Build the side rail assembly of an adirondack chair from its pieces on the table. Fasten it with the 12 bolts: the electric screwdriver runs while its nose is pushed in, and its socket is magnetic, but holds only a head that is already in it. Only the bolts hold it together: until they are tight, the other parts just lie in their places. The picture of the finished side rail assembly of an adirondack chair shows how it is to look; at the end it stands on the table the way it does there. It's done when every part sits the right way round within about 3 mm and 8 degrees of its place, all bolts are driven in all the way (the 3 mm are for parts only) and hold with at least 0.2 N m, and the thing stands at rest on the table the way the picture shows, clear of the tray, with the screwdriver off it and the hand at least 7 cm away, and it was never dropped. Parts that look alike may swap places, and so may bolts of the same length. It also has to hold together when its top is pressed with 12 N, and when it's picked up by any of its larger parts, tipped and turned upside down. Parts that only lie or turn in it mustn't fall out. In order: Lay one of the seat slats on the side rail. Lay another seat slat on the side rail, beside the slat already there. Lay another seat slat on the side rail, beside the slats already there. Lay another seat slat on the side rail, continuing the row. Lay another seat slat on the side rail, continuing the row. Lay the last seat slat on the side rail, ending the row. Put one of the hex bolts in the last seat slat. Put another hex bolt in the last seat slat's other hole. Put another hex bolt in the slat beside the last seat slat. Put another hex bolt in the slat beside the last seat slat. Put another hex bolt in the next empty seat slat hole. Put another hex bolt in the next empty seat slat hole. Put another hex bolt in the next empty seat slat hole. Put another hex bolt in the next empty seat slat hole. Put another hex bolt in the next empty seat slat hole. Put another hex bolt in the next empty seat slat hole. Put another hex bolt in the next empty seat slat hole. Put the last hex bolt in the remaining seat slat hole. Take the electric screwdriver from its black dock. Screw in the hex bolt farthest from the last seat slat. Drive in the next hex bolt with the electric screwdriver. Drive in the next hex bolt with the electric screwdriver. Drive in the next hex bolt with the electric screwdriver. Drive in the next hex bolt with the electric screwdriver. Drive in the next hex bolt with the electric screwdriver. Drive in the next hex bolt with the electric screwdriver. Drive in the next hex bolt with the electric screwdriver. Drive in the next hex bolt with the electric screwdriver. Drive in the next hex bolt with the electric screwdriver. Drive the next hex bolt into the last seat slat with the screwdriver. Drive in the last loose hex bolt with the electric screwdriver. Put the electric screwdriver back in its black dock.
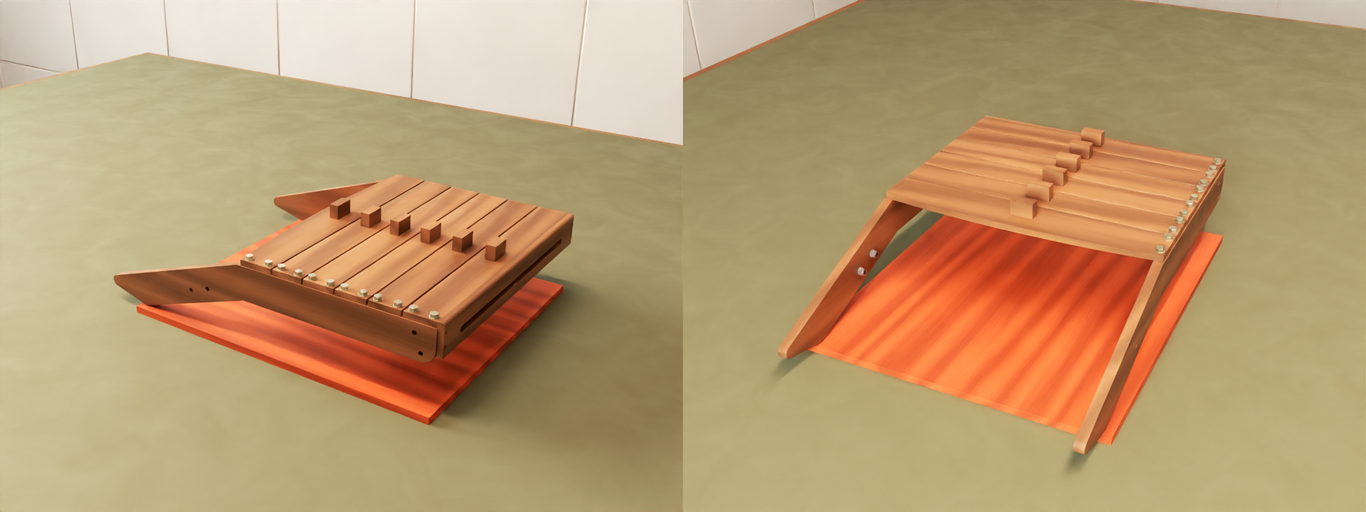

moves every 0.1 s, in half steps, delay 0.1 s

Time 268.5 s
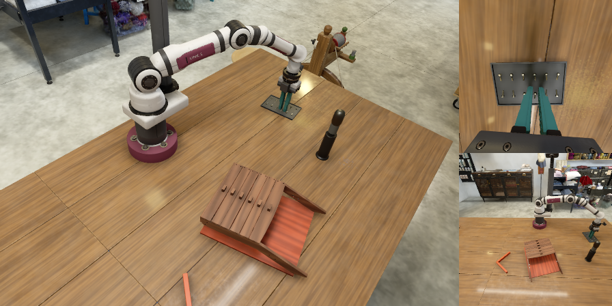C546 R570704516499600500578501437011

hold
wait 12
R499502498
R499498498500498500500
R499490494498494501500
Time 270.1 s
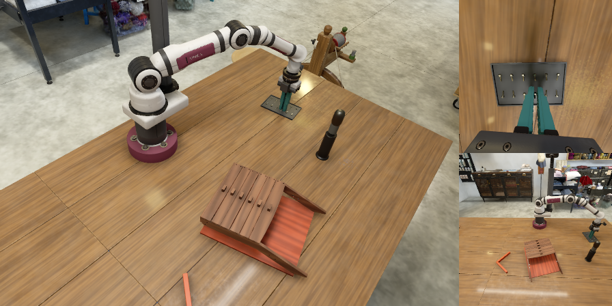C546 R570704516499600499578500437006

R497482483492486502500
R497478470484474504500
R497476454474456510500
R494478441467442514500
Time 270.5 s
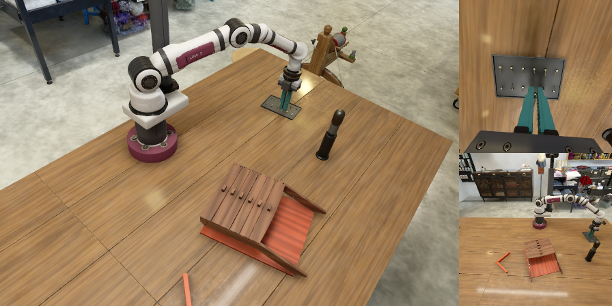C546 R570701513498600494585498447006

R494480432464436518500
R492482429463432523500
R493482426463430528500
R493484426462432531500
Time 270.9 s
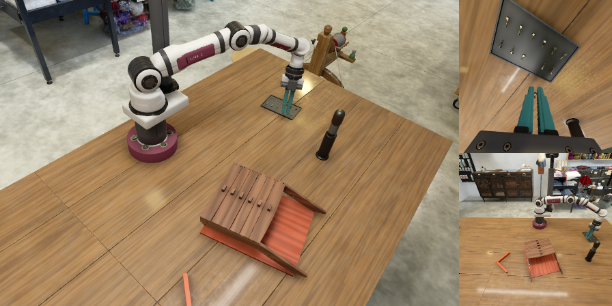C546 R569697501495596472599501484006

R493484426462434535500
R492484429465436540500
R492484429467436544500
R495482430467438547500
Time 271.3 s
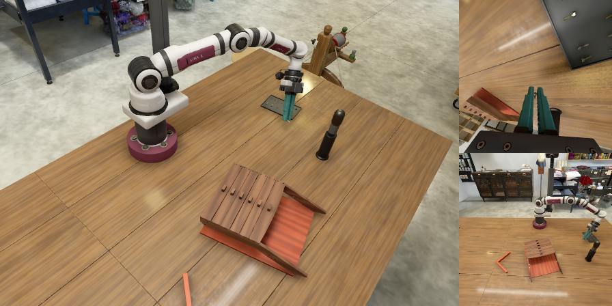C546 R567693483494582443589531535006

R493482431468440548500
R493482431467442551500
R493482431468444553500
R493482431469446554500
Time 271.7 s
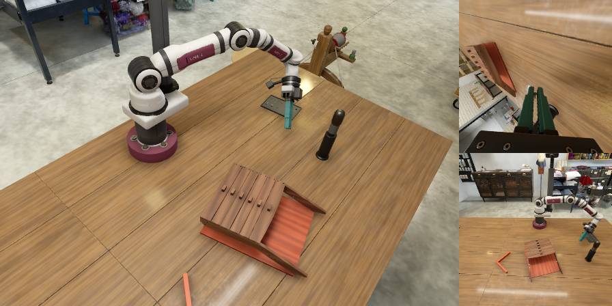C546 R567689468499565424549567556006

R493482431469448559500
R493484431467450560500
R496484431469452559500
R496484431468454562500
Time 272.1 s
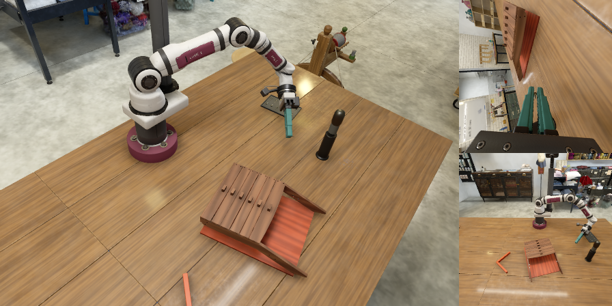C546 R566686455506549413502587550006

R492484433468456562500
R492484433467456563500
R494484432468458564500
R494484432468460564500
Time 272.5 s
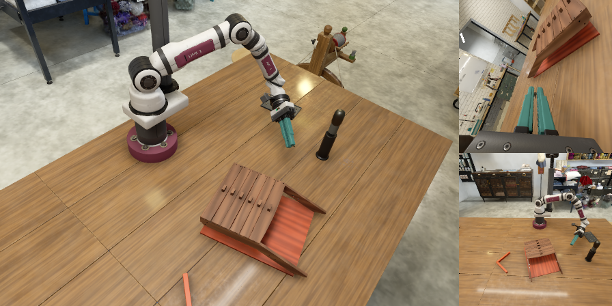C546 R565682439520532408444581516006

R494482432465460564500
R494484432465460564500
R495486434466462561500
R494488437466464558500
